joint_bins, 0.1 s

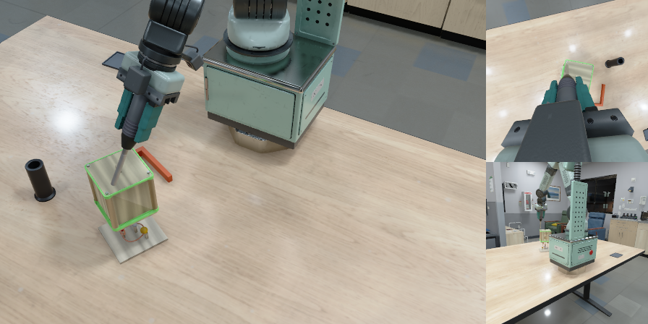R joints -29 13 -25 125 -25 21 31, 452 -39 321, 42 -21 -88, -11 -98 17, 34. Camera 950 440 893, -63 -34 -70, -48 88 1

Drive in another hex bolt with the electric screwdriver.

141 129 138 119 148 145 106 1
